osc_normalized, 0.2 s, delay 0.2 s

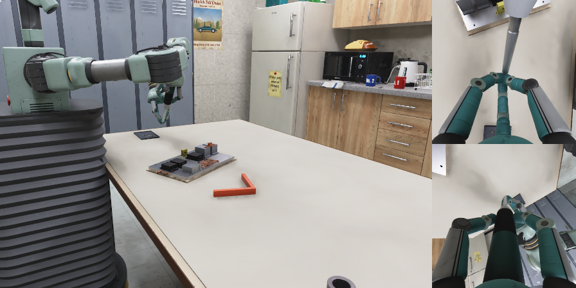R 490 -72 242, 6 59 -80, -40 75 53, 26, tips 0 -22 145, 22 13 146, -13 10 145. L 488 20 127, -3 -48 -88, -82 -49 30, 0, tips 0 3 146, 5 -1 145, -4 -5 147. Base. Camera -10 -1335 421, 48 83 -27, 87 -50 1

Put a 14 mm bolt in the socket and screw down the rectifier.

[0.000, 0.000, 0.000, 0.000, 0.000, 0.000, 0.85, 0.000, 0.000, 0.000, 0.000, 0.000, 0.000, 0.000, 0.000, 0.000, 0.000, 0.000, 0.000, 0.000, 0.000, 0.000, 0.32, 0.000, 0.000, 0.000, 0.000, 0.000, 0.000, 0.000, 0.000, 0.000, 0.000, 0.000, 0.000]
